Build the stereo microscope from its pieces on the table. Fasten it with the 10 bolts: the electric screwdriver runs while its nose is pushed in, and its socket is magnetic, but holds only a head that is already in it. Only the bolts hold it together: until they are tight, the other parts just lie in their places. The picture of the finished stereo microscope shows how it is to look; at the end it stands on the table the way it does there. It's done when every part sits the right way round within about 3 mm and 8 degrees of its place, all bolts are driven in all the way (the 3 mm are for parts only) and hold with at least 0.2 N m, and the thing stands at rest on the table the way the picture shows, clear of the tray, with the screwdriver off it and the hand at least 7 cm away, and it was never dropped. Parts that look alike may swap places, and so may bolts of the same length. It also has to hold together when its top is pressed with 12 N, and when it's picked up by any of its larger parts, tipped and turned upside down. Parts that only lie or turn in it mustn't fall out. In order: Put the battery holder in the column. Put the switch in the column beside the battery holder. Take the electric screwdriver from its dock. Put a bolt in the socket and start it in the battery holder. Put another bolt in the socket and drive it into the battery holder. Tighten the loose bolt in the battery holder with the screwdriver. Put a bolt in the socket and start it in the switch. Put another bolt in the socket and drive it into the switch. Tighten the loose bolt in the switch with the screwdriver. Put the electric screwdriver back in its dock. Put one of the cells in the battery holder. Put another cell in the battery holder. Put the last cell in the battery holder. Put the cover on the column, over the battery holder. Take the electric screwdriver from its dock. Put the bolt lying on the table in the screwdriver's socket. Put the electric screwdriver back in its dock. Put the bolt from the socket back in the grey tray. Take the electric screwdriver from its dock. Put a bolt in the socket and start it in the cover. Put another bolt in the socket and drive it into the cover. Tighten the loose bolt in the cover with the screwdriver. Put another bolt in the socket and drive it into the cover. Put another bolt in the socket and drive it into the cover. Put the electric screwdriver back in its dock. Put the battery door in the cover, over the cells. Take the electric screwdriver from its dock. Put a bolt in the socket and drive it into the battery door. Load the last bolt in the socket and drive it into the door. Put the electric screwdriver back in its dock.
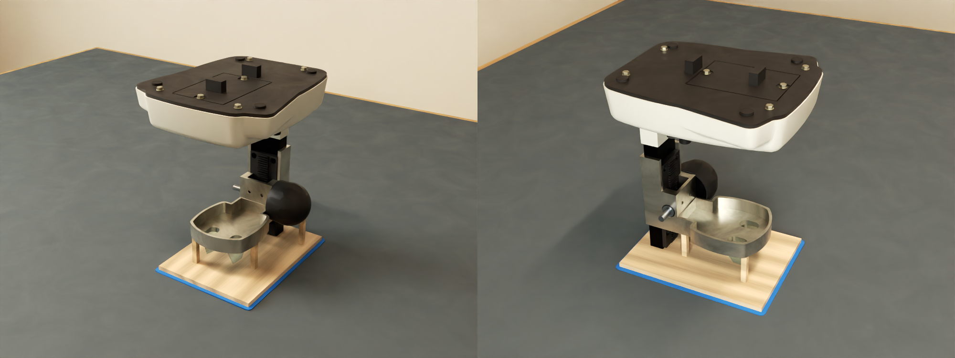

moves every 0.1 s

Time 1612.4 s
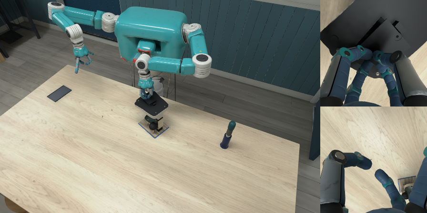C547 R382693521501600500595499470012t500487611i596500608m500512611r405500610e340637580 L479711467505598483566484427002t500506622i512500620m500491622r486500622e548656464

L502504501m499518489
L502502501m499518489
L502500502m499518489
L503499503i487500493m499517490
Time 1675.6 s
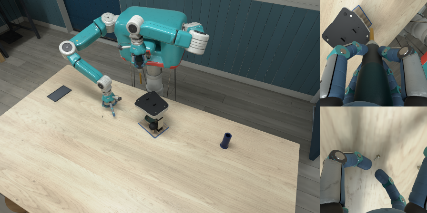C547 R413763495500600500409500459012t500487611i596500608m500512611r405500610e360676532 L470667484501600499420501561022t500517622i520500623m500482623r485500623e540628470

R499514498499484500500 Lt501478487m504532478
R499510499499491500500 Lt501478487m504532478
R500507499 Lt501478487m504532478
R500504500 Lt501478487m504532478r530501479
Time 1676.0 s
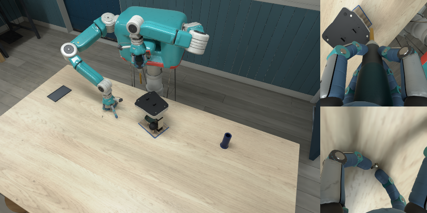C547 R412768494500600500415500448012t500487611i596500608m500512611r405500610e361678532 L470667484501600499420501561022t500517622i520500623m500482623r485500623e540628470

R500502501500500500500 Lt501478487m504532478r530501479
R500500501 Lt501478487m504532478r530501479
Rm500501500 Lt501478487m504532478r530501479
Lt501478487m504532478r530501479
Lt501478487m504532478r530501479
Rt500504501m500496501r498500498 Lt501478487m504532478r530501479
Lt501478487m504532478r530501479
Rt500504500 Lt501478487m504532478r530501479
